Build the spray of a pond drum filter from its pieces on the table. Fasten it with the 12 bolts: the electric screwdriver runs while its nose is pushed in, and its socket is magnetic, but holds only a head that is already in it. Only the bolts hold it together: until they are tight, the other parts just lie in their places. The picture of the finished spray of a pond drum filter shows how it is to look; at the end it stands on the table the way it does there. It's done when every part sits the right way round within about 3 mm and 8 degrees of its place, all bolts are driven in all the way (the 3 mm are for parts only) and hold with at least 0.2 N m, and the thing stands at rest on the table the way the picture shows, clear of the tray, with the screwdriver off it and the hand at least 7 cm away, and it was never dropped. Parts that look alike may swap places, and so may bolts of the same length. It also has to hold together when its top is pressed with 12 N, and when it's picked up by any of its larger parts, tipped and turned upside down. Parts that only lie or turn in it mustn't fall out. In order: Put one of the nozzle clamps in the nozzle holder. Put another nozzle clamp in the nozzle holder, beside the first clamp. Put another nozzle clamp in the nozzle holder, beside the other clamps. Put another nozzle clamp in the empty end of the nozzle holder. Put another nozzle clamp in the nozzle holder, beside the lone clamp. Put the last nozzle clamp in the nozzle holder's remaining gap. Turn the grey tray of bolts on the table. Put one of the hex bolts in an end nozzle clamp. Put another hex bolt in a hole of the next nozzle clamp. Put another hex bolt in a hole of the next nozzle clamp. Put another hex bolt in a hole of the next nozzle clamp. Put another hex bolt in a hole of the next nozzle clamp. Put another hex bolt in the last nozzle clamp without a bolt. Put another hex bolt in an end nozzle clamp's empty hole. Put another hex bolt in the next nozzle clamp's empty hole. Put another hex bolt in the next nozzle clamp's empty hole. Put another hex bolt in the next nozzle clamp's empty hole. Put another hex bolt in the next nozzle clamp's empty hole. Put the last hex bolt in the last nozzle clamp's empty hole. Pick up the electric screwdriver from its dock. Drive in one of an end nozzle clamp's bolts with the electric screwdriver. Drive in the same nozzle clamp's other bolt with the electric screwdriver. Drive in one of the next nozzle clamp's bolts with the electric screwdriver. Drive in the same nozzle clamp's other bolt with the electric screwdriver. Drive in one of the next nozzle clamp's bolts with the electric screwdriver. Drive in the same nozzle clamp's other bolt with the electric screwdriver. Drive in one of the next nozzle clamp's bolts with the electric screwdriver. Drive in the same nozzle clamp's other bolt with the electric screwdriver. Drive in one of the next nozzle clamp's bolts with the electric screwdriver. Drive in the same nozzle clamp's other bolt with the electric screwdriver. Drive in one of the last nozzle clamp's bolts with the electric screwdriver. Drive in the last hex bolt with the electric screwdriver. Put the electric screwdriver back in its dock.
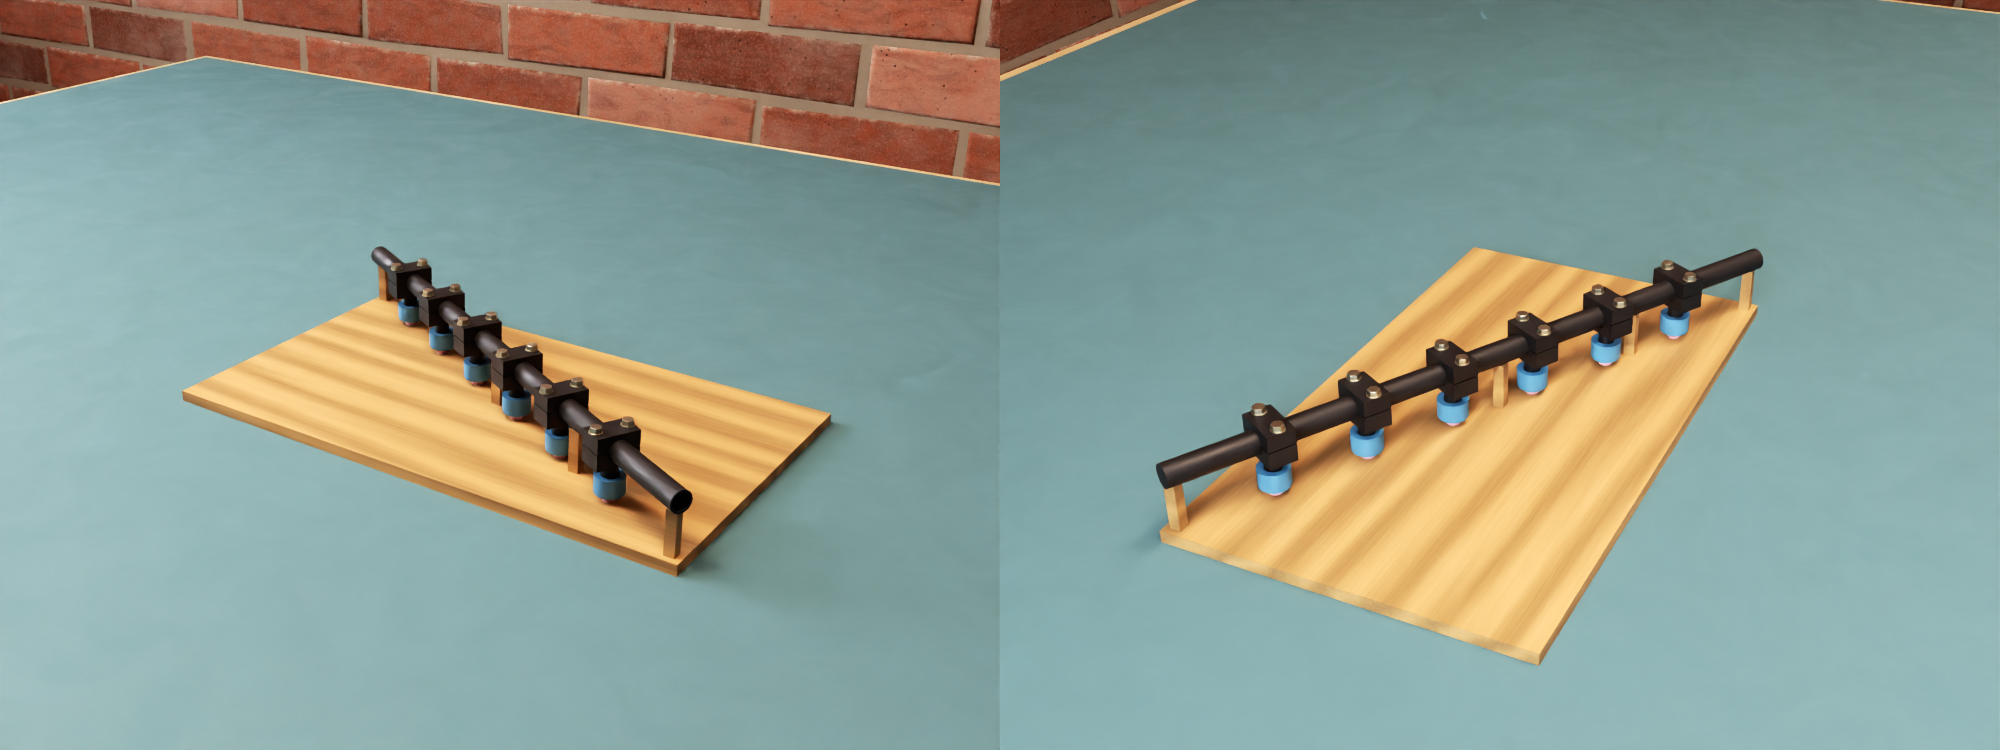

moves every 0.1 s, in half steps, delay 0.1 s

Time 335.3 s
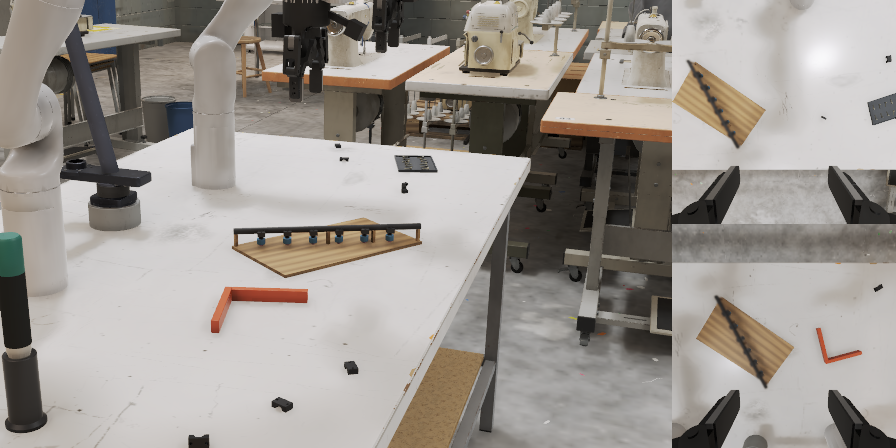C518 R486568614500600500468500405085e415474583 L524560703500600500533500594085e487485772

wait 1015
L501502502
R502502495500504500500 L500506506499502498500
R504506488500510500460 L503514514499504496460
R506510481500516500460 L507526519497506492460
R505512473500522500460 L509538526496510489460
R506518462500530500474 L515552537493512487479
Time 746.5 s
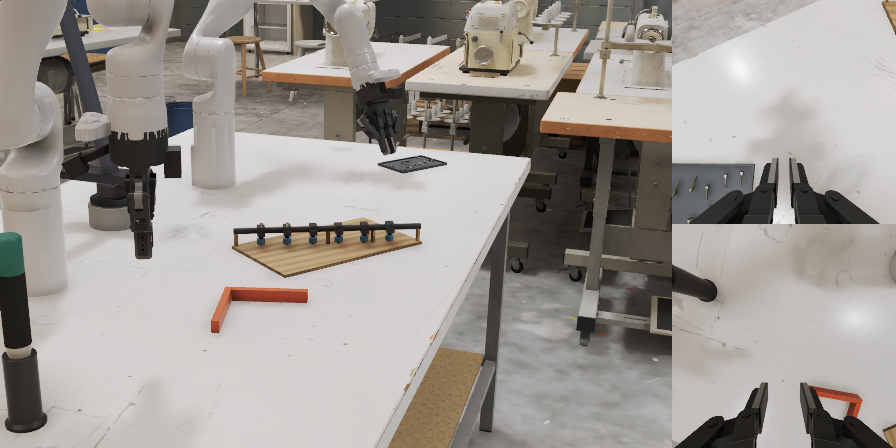C518 R434604536500600499486501599034e404470586 L533627776531587461421501439011e451509833

L534512600479488482500
L529512598479488482500e417638564
L527512594476488481500
L525516595476488481500
L526516584480488480500
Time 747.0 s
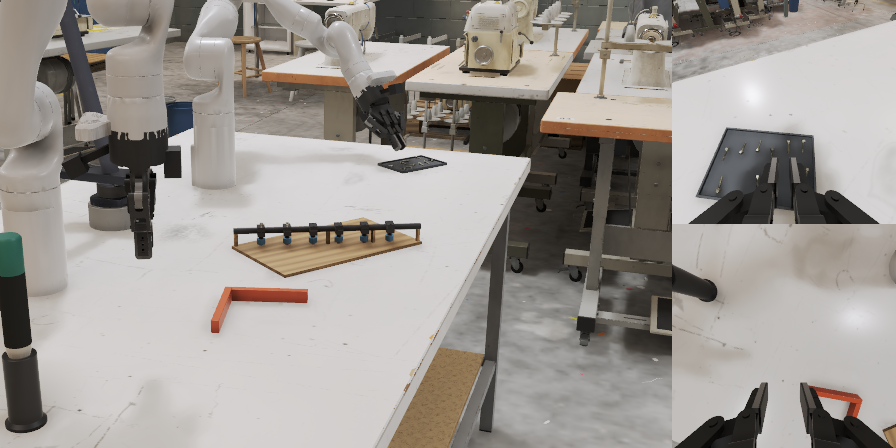C518 R434604536500600499486501599034e404470586 L541630801549571449427501431011e429544853

L526516572483490483500
L525516551487492488500
L519514536490496491500
L513512519
L509510507499498498500
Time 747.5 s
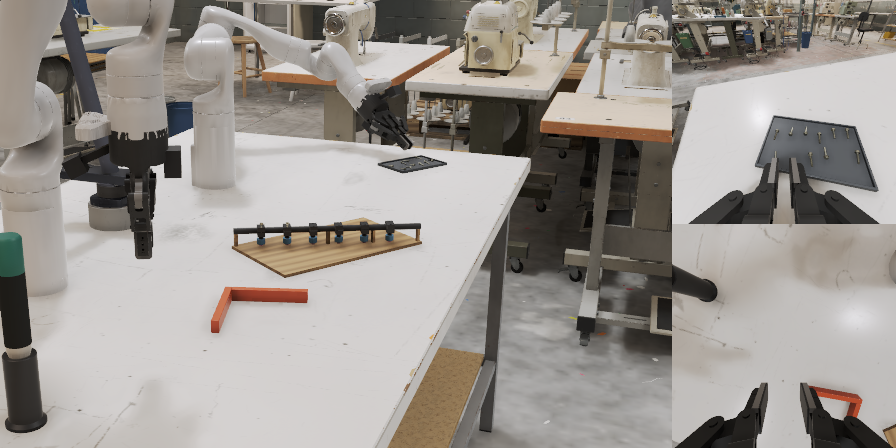C518 R434604536500600499486501599034e404470586 L547634818561556444433500426011e422569856

L508504499
hold
hold
hold
hold
hold
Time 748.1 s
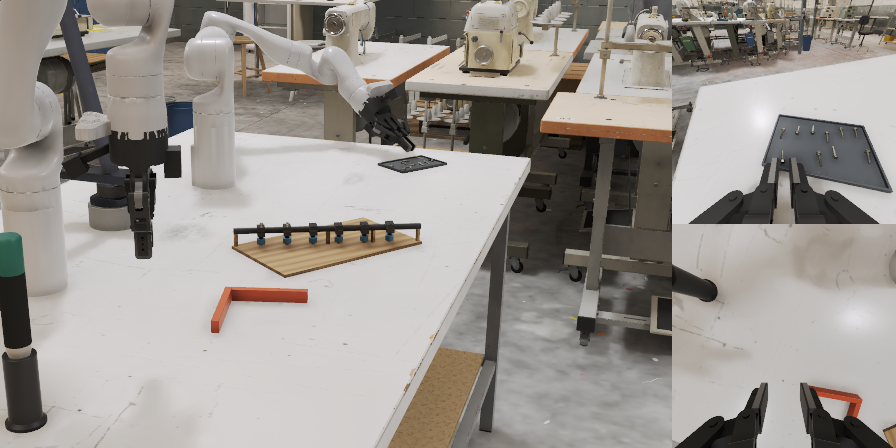C518 R434604536500600499486501599034e403470586 L548635819562555444433500426011e422571856

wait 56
L499496498
L499492496500502500500
L502488493500506500500
L507486489500510500500
L511484483500516500500
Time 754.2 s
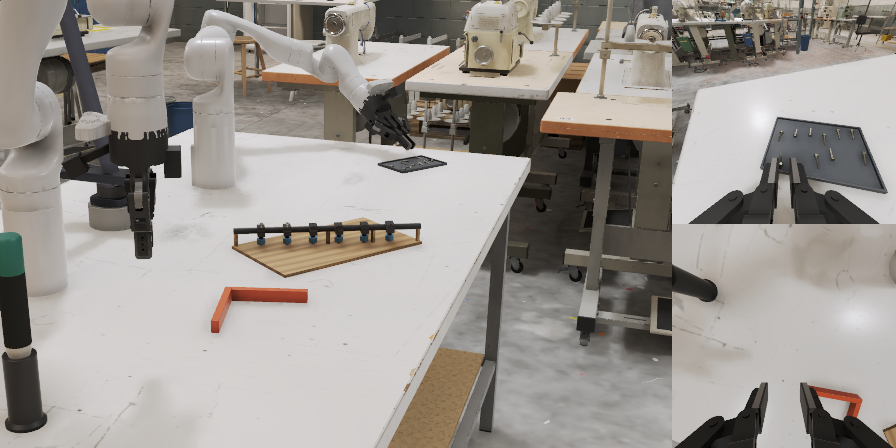C518 R434604536500600499486501599034e403470586 L548633818561555443431500427011e423570856

L514488480500520500500
L515494476500522500500
L515500471498522501500
L514506474500520500500
L512512479500516500500
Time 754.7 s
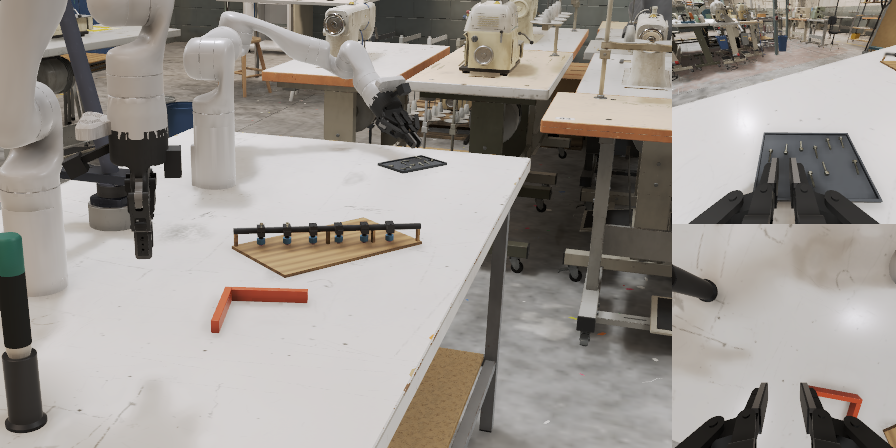C518 R434604536500600499486501599034e403470586 L552631812550555433420500441011e434570857

L509514484500512500500
L508514487
L506512492500504500500
L504510494
hold
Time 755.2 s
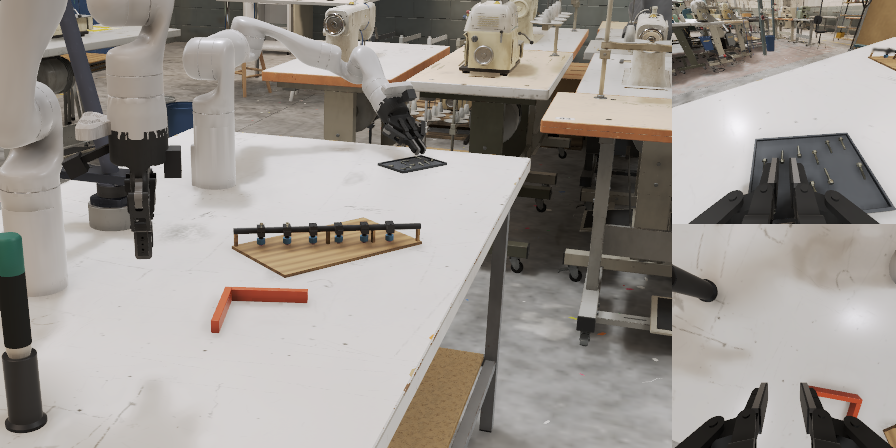C518 R434604536500600499486501599034e403470586 L554635809544555429415500447011e441573856

hold
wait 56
L503500497
L506502494
L510504488
L512510485
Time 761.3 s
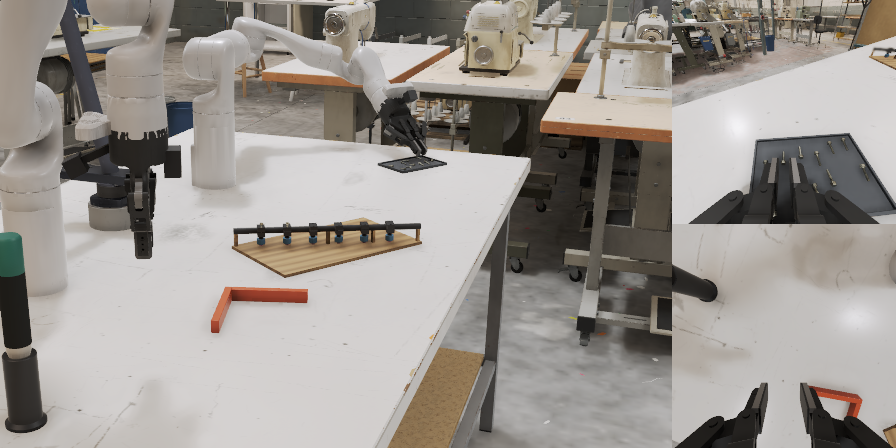C518 R434604536500600499486501599034e403470586 L554635808544555429415500447011e443574856

L513512483
L510512486
L506510492
L499510496
L497508497
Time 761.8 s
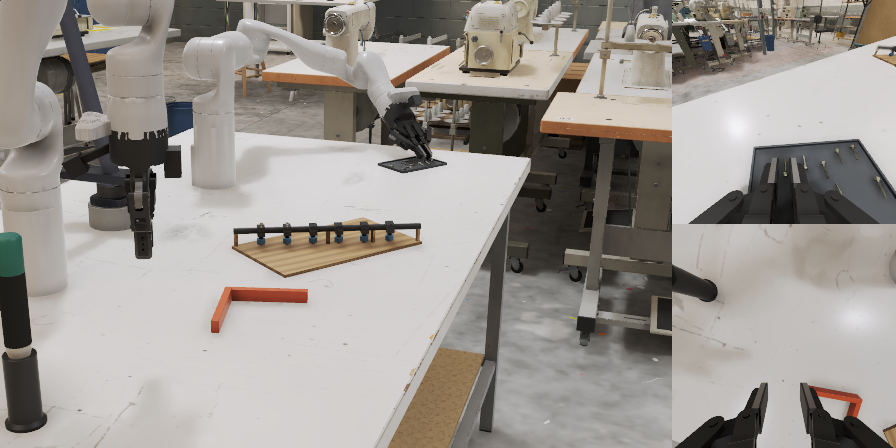C518 R434604536500600499486501599034e403470586 L557638805544555429415500447011e445575856

L497506499
hold
L500504500500500500494
L500504500500500500494
L500504500500500500494
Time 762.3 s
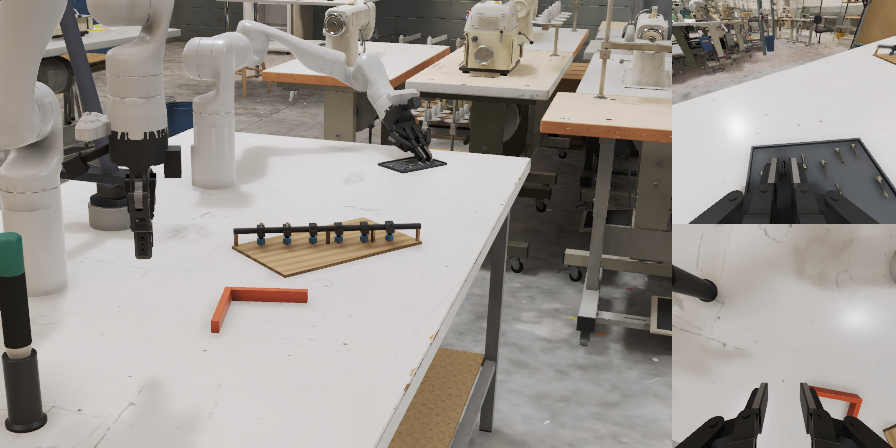C518 R434604536500600499486501599034e403470586 L557638805544555429415501447011e445576856

hold
hold
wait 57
L500498500
L499492496501500502500
L495484487503500503500
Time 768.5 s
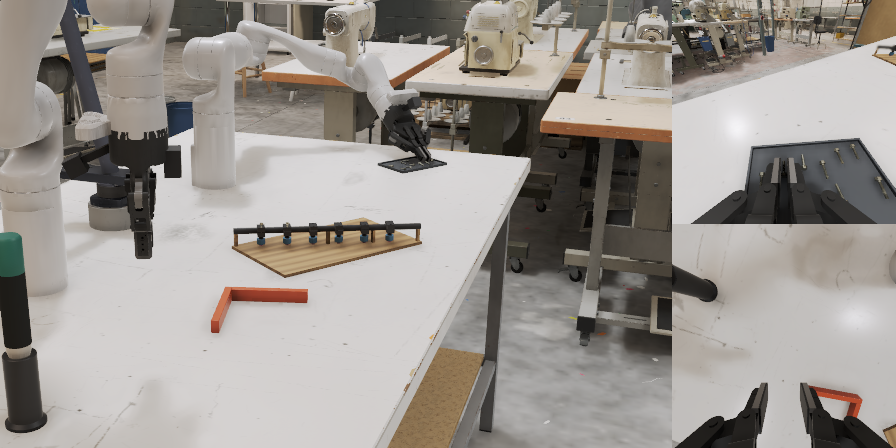C518 R434604536500600499486501599034e403470586 L557638804544555429415500447006e445576856

L488478472508502504500
L480474456510504505500
L473472437513504508500
L467476420517506511500e509414490
L463478409519508512500
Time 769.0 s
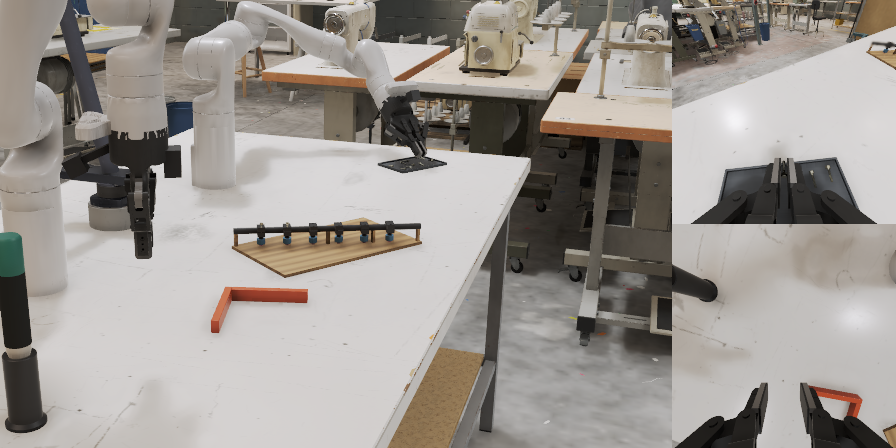C518 R434604536500600499486501599034e403470586 L552632793539562433414500450006e445564855

L461482408521508512500
L464478407520508510500
L462482405520508510500
L462486405521508512500
L459488404521508512500
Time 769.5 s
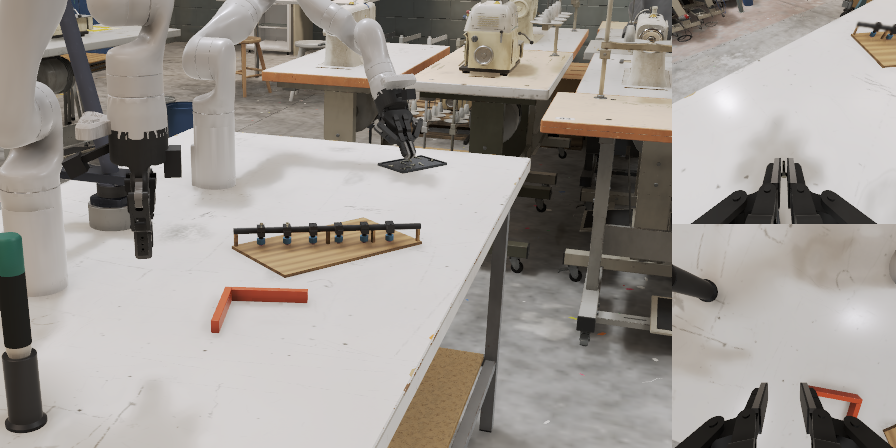C518 R434604536500600499486501599034e403470586 L543628769528577443410500456006e454536848

L460488406520508510500
L463490407520508510500
L463490409520508510500
L459488410522508509500
L458488411522508509500
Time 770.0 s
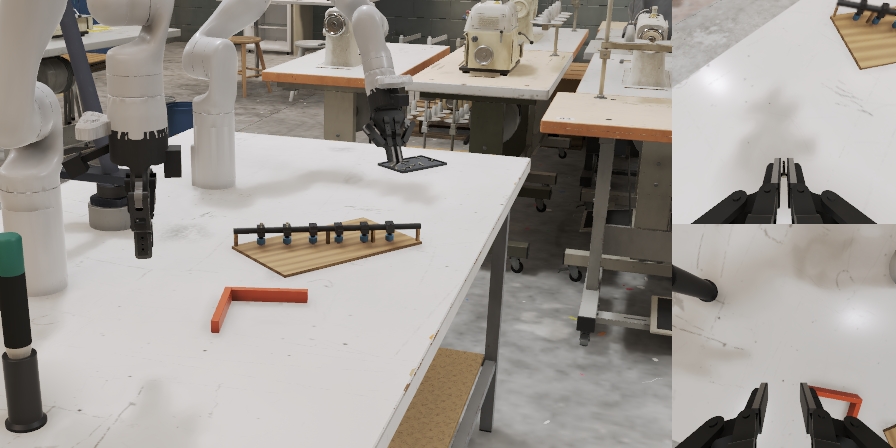C518 R434604536500600499486501599034e403470586 L533625745517589457407499462006e472508824

L461490408522508509500
L463492407522508509500e546442367
L465490408522508507500
L464490411522508507500
L461490408522508507500
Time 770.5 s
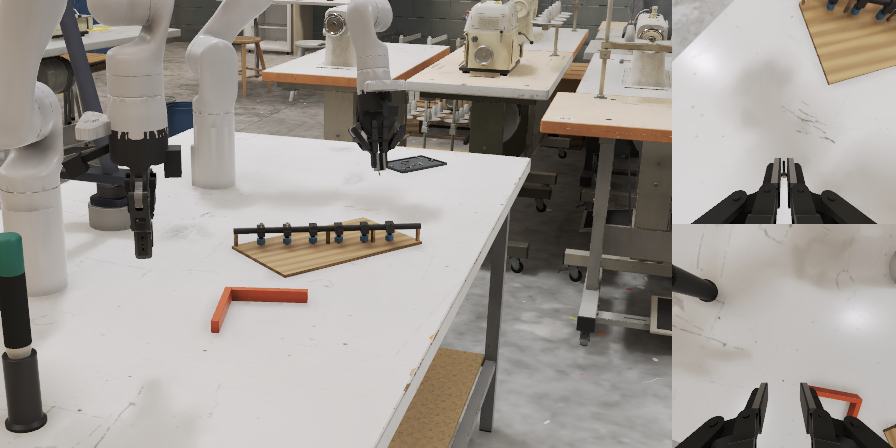C518 R434604536500600499486501599034e403470586 L523623721507597475405499468006e485490789

L457490405522508507500
L459492404522508507500
L460494406524508506500
L461496408524508506500
L461496408524508506500
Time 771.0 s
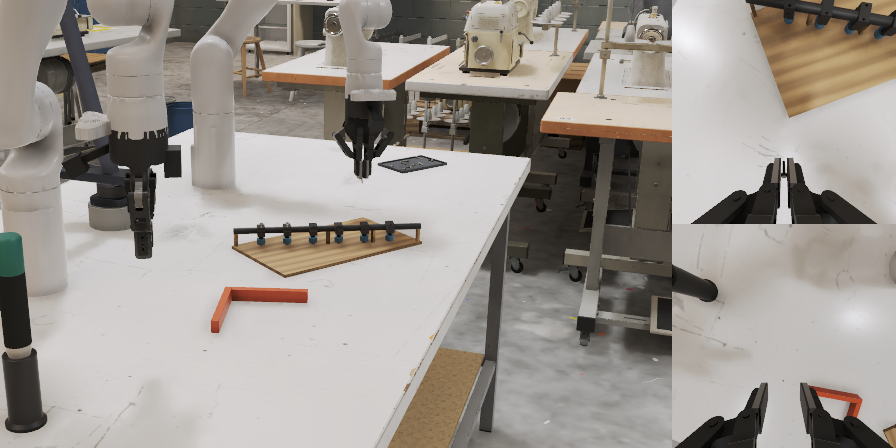C518 R434604536500600499486501599034e403470586 L512621697500600494403498474006e491486757

L463494407524508506500
L462496405523508505500e525536387
L463498407523508505500
L461502410523508505500
L459502409523508505500
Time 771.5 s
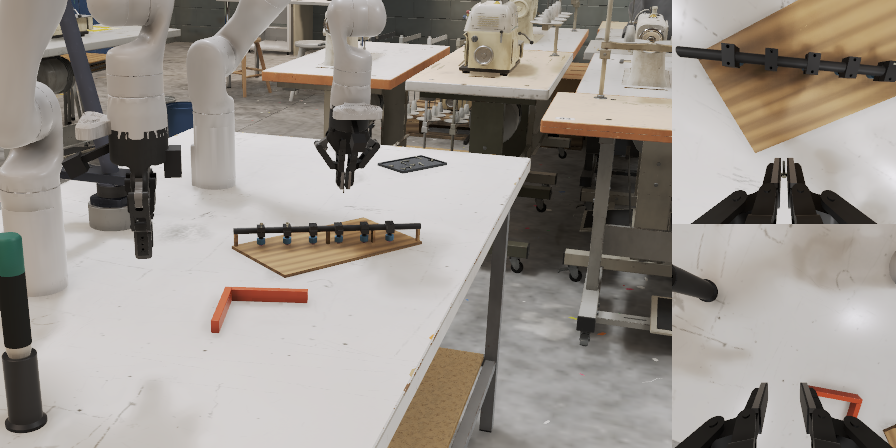C518 R434604536500600499486501599034e403470586 L503620673495599515402498481006e497493728

L457504409523508505500
L459506409523508505500
L463510415522508503500
L469514426520506501500
L475518441515504501500
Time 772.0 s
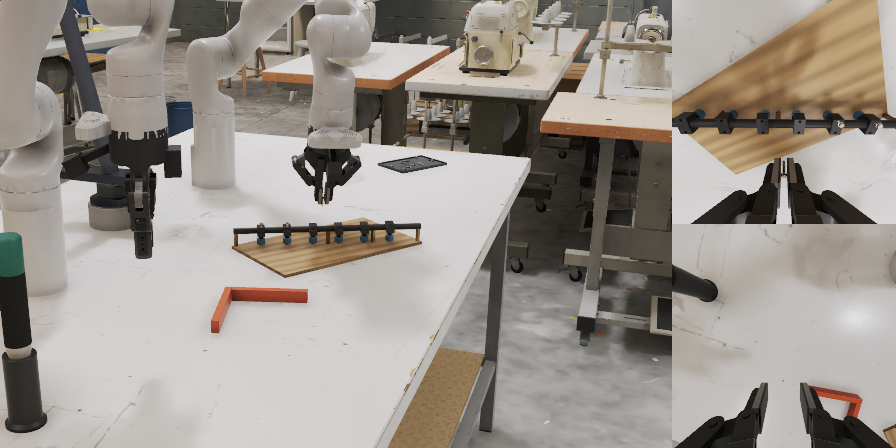C518 R434604536500600499486501599034e403470586 L492621650493594535401498487006e495509696

L485520459509504501500
L493518475504502501500
L500514487
L502510495
hold
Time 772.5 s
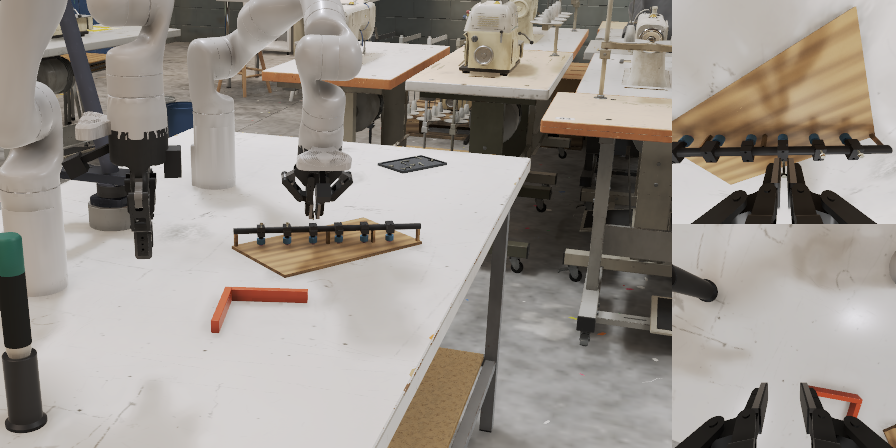C518 R434604536500600499486501599034e403470586 L489625642493591541401498488006e491520682

hold
hold
hold
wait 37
L500502500
L500506500
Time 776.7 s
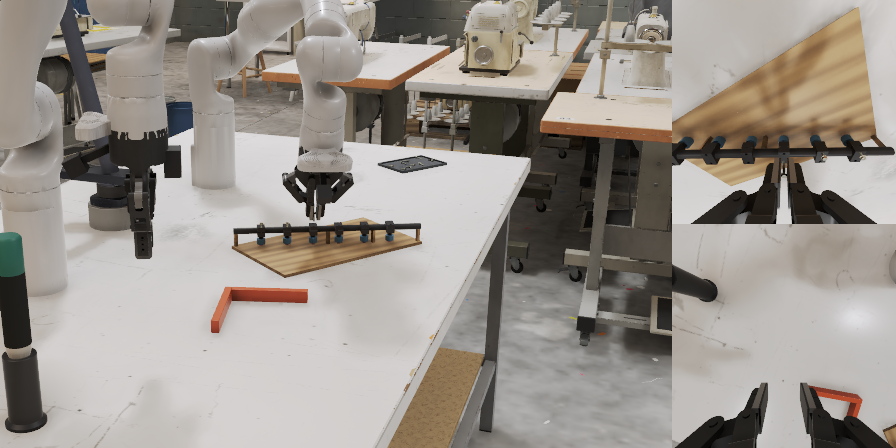C518 R434604536500600499486501599034e403470586 L490625642493591540401498488006e491520682

L500508500
L501510497
L501508497
L499508498
Le506508498
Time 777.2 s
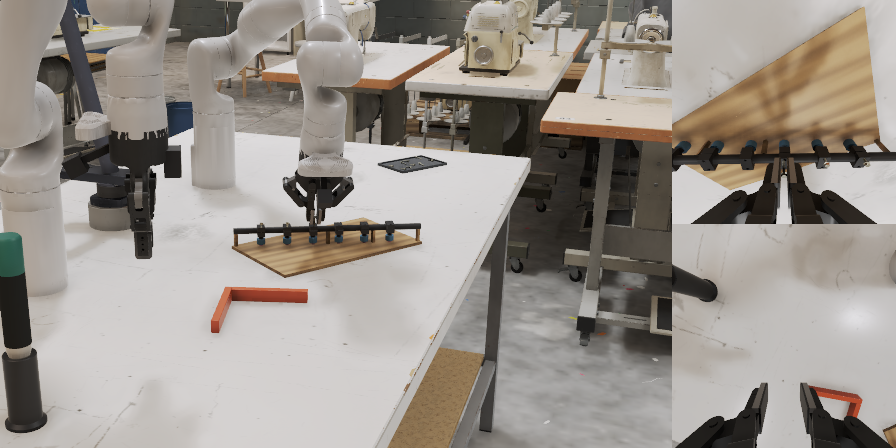C518 R434604536500600499486501599034e403470586 L490627642493591540401498488006e492521681

L500504500
hold
L501504502
hold
hold
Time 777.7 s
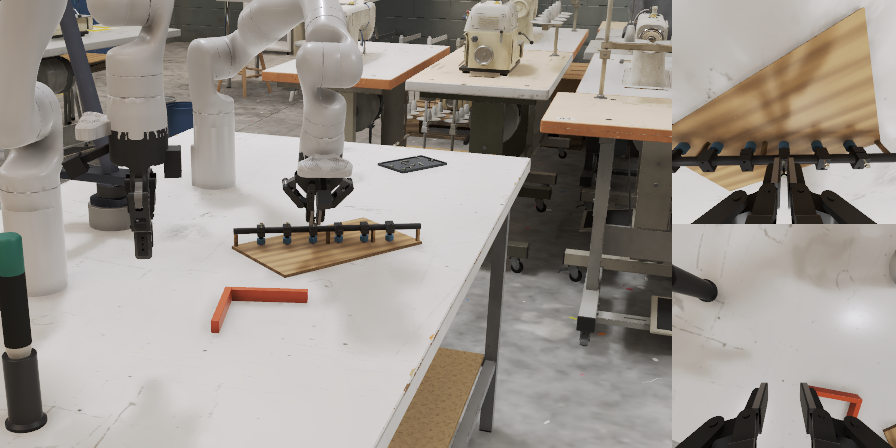C518 R434604536500600499486501599034e403470586 L490627642493591540401498488006e492522681

L499506503
hold
hold
hold
hold
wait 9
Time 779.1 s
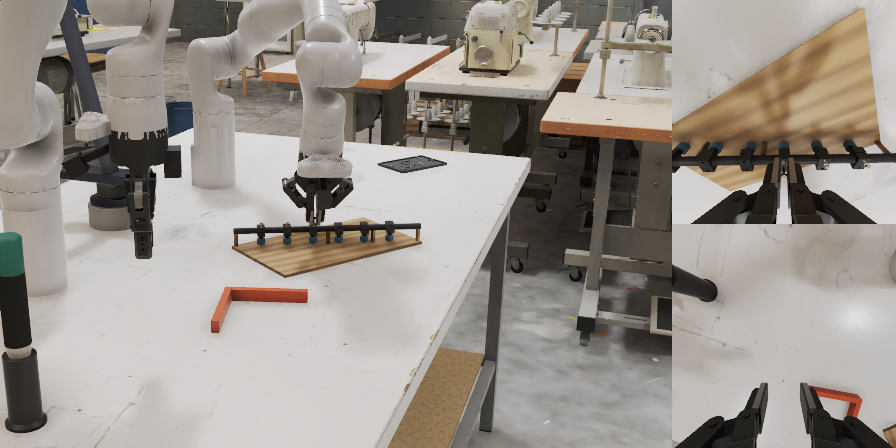C518 R434604536500600499486501599034e403470586 L490627642493591540401498488006e492522681

hold
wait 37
L501504502
L500500500
L502498499
L501498497
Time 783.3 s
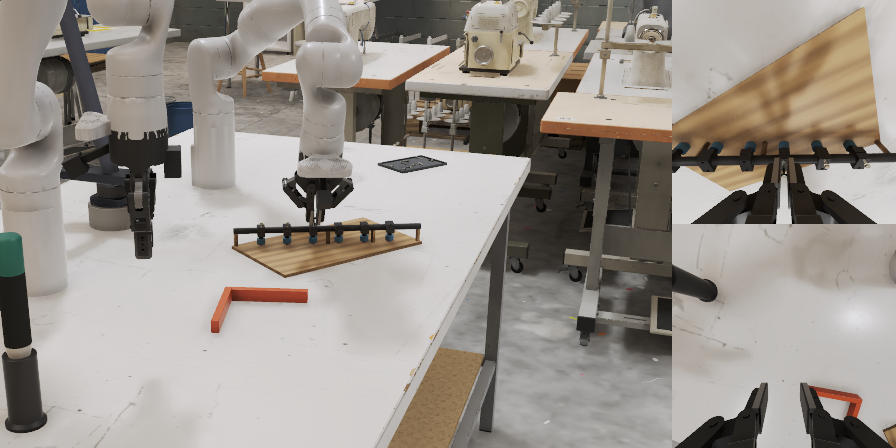C518 R434604536500600499486501599034e403470586 L490627642493591540401498488006e492522681

L499500498
L497502499
hold
L500502500
hold
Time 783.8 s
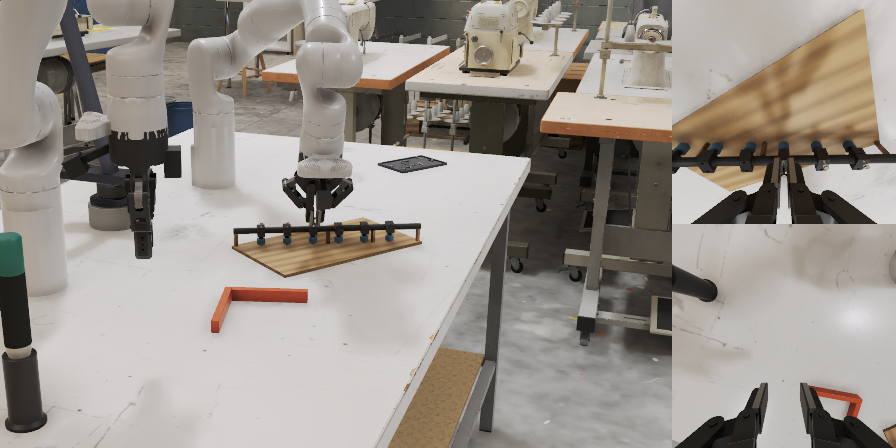C518 R434604536500600499486501599034e403470586 L489628641493591540401498488006e492522681

L501502502
L499502503
L499502503
hold
hold
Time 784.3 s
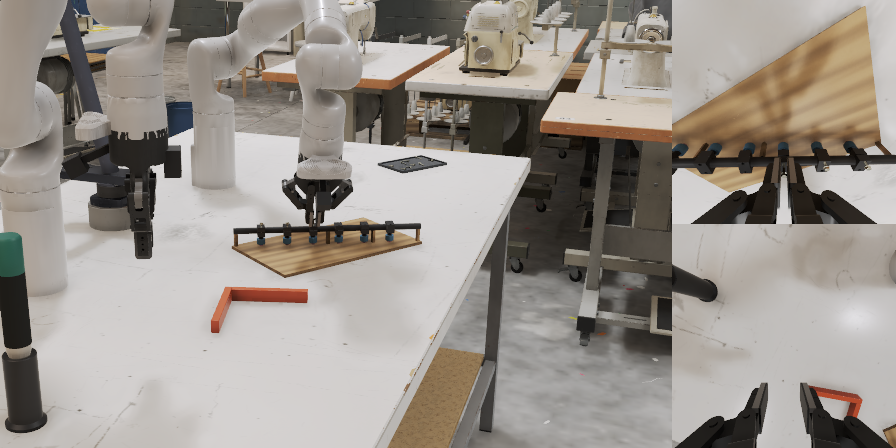C518 R434604536500600499486501599034e403470586 L489628642493591540401498488006e492522681

hold
hold
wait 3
L500502500
hold
hold
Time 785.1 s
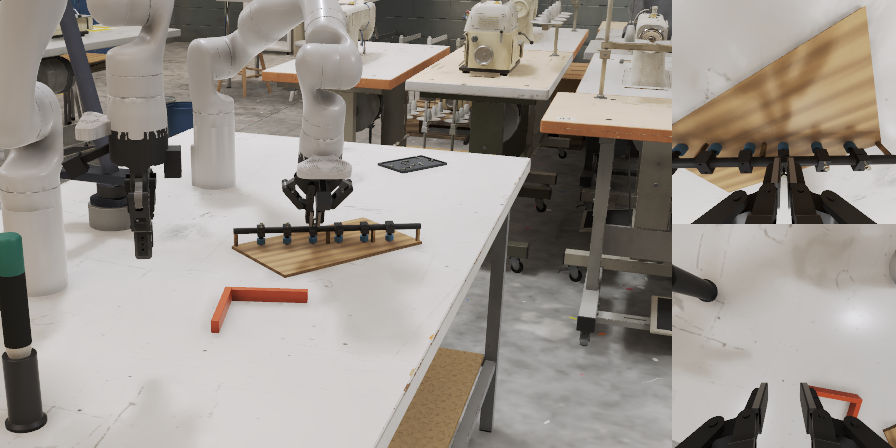C518 R434604536500600499486501599034e403470586 L489628642493591540401498488006e492522681

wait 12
L500502500
L499504498
L499506498
L500506500
hold
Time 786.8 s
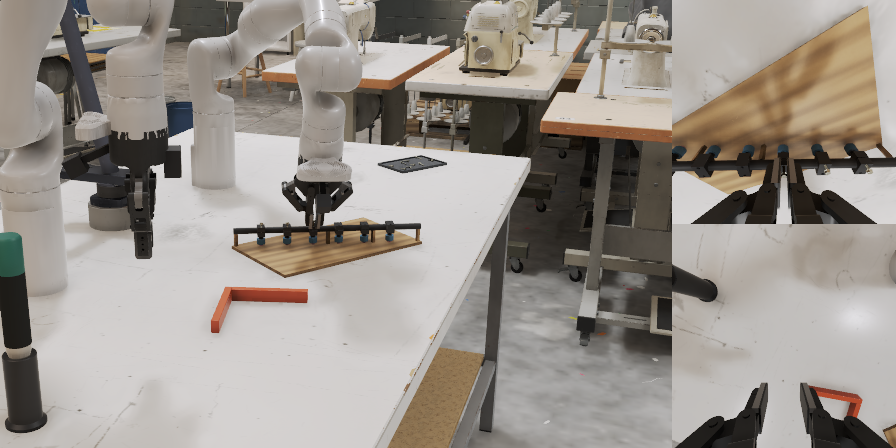C518 R434604536500600499486501599034e403470586 L489629641493591540401498488006e492523681

L500502500
hold
hold
hold
L499500498
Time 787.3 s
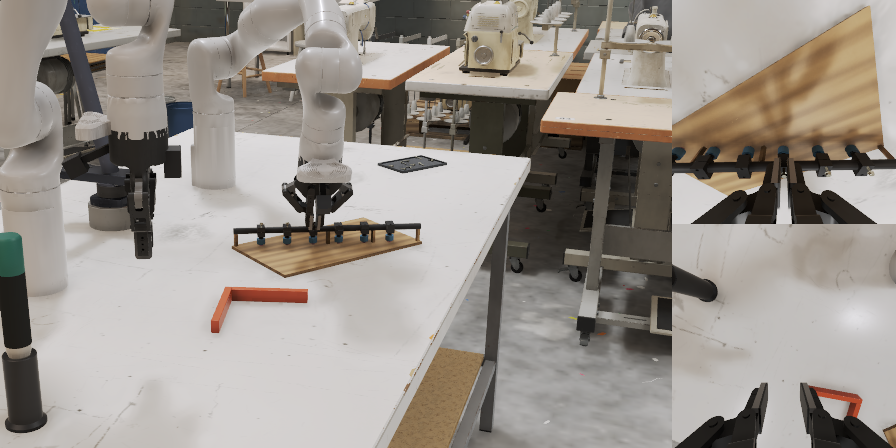C518 R434604536500600499486501599034e403470586 L489630641493591540401498488006e492523681

hold
L500502500
hold
hold
hold
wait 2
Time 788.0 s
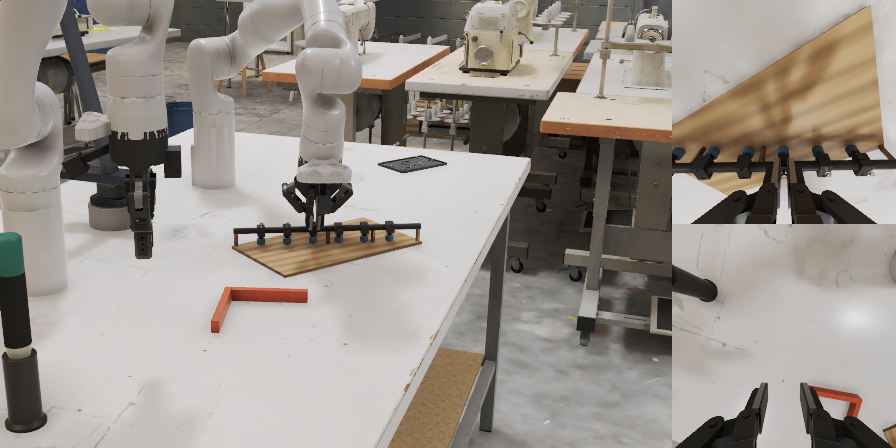C518 R434604536500600499486501599034e403470586 L489630641493591541401498488006e492523681

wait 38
L500502500500500500505
hold
hold
hold
hold
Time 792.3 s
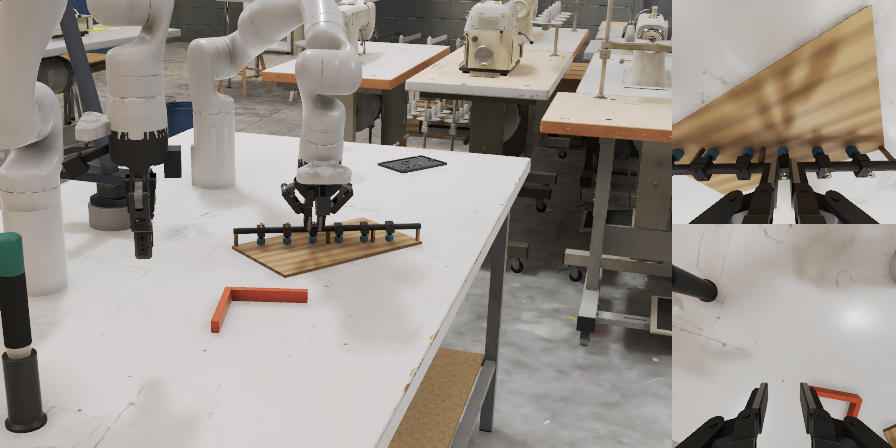C518 R434604536500600499486501599034e403470586 L489630641493591541401498488011e492523680

L500498500
hold
hold
hold
hold
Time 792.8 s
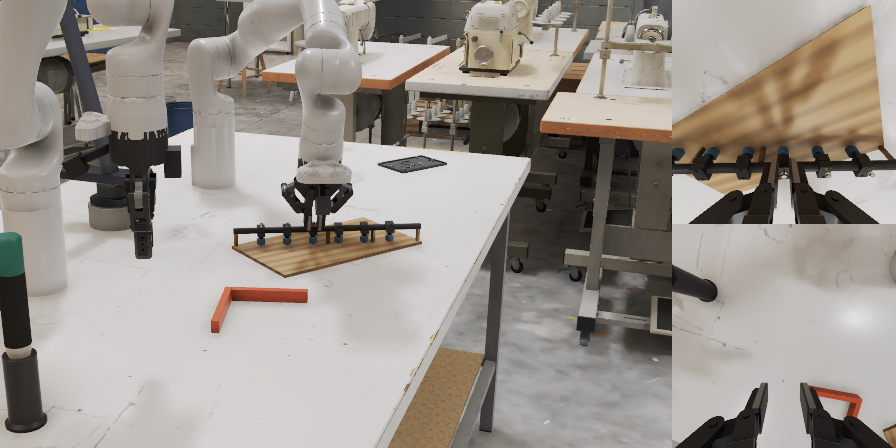C518 R434604536500600499486501599034e403470586 L489630641493591541401498488011e492523680

hold
hold
hold
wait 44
L500496500
L501490502
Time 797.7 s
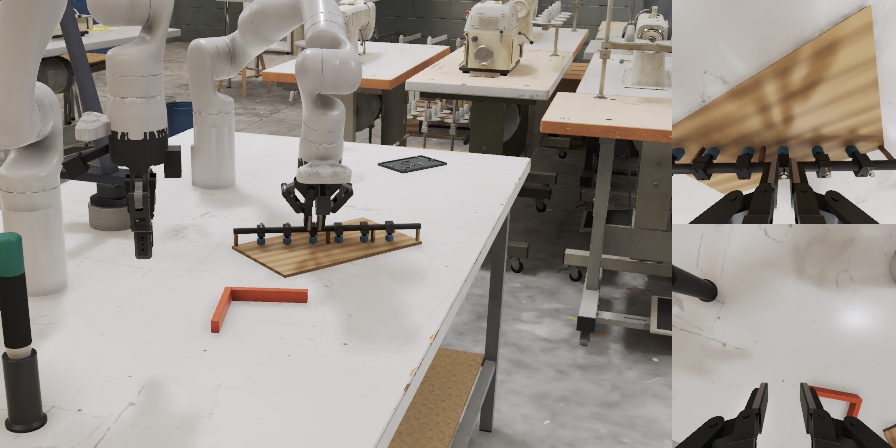C518 R434604536500600499486501599034e403470586 L489630641493591541401498488011e492523680

L503484509
L505480520497498499500
L511478536494496500500
L514476550489494500500e525446570
L521482571487490498500
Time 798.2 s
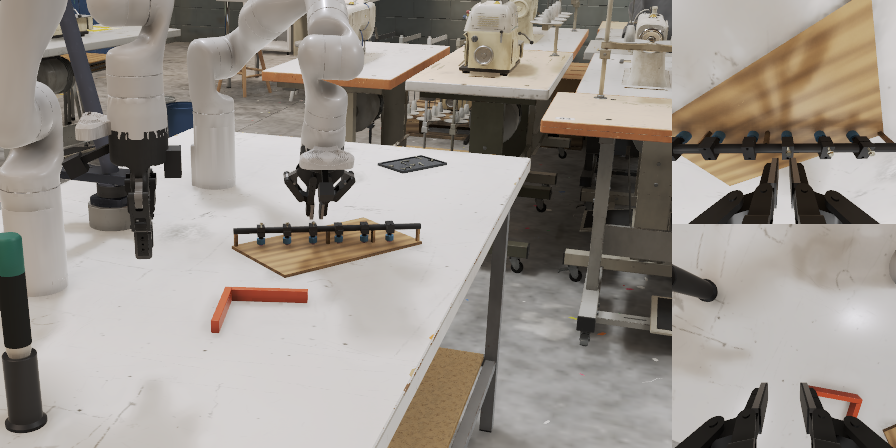C518 R434604536500600499486501599034e403470586 L491625647493592538401498487011e493517686

L524488585484490497500
L527492592484488497500
L523496594484488497500
L525498593484488497500
L529498594482490496500e500450613
